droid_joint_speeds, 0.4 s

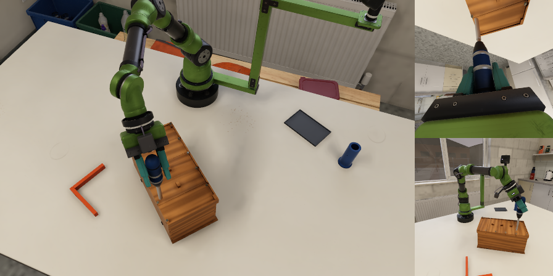R joints 29 32 54 71 -25 64 -47, 555 128 317, 44 44 -79, -70 71 0, 38. Camera 871 370 1014, -54 -20 -82, -36 93 1

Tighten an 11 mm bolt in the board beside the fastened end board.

[0.00, 0.01, 0.00, 0.01, 0.00, -0.01, 0.00, 0.70]
